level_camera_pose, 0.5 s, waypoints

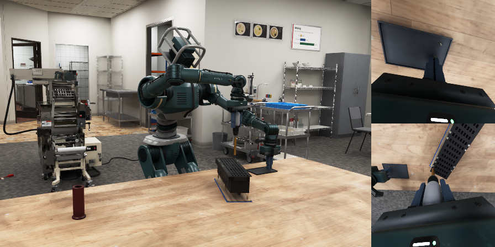R 248 226 1584, -1 100 0, -71 -1 -71, 35. L 467 482 1762, 0 100 0, 87 0 49, 2. Base. Camera 502, 0 14 99, 100 -2 0
R562556646499600500429499429035 L617620690500600500587500549002 B500500500

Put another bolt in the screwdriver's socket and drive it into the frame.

R554548665500600500429500429000 L597611685493600502539501592004
